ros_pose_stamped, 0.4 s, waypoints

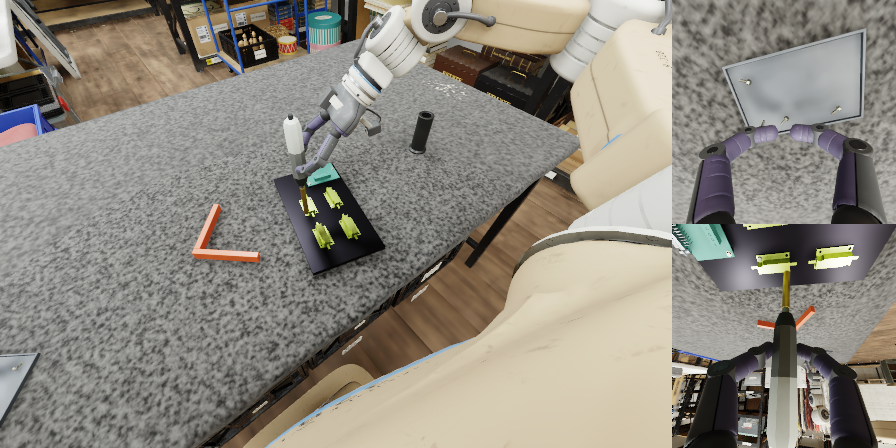R 452 -236 163, 22 64 -74, -93 36 3, 20, tips 0 -18 145, 0 19 145. L 477 362 23, 0 -1 -100, -71 71 0, 12, tips 0 14 130, 0 -14 131. Base. Head -37 52. Camera 93 -45 496, 49 -37 -79, -60 -80 0
right_pose: {position: {x: 0.4524, y: -0.2357, z: 0.1632}, orientation: {x: -0.521, y: 0.773, z: 0.215, w: 0.291}}
right_gripper: {position: 0.0198}
right_thumb: {thumb_x: 0.0000, thumb_y: -0.0177, thumb_z: 0.1453}
right_index: {index_x: 0.0000, index_y: 0.0187, index_z: 0.1455}
left_pose: {position: {x: 0.4770, y: 0.3618, z: 0.0234}, orientation: {x: 0.384, y: -0.923, z: 0.004, w: 0.003}}
left_gripper: {position: 0.0116}
left_thumb: {thumb_x: 0.0000, thumb_y: 0.0144, thumb_z: 0.1298}
left_index: {index_x: 0.0000, index_y: -0.0138, index_z: 0.1306}
base: {forward: 0.0000, left: 0.0000, turn_left: 0.000}
head: {pan: -0.646, tilt: 0.907}

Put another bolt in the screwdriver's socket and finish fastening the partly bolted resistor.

right_pose: {position: {x: 0.4513, y: -0.2357, z: 0.1575}, orientation: {x: -0.519, y: 0.776, z: 0.216, w: 0.287}}
right_gripper: {position: 0.0051}
right_thumb: {thumb_x: 0.0000, thumb_y: 0.0144, thumb_z: 0.1282}
right_index: {index_x: 0.0000, index_y: -0.0271, index_z: 0.1148}
left_pose: {position: {x: 0.4771, y: 0.3623, z: 0.0235}, orientation: {x: 0.384, y: -0.923, z: 0.004, w: 0.003}}
left_gripper: {position: 0.0108}
left_thumb: {thumb_x: 0.0000, thumb_y: 0.0139, thumb_z: 0.1305}
left_index: {index_x: 0.0000, index_y: -0.0135, index_z: 0.1309}
base: {forward: 0.0000, left: 0.0003, turn_left: 0.000}
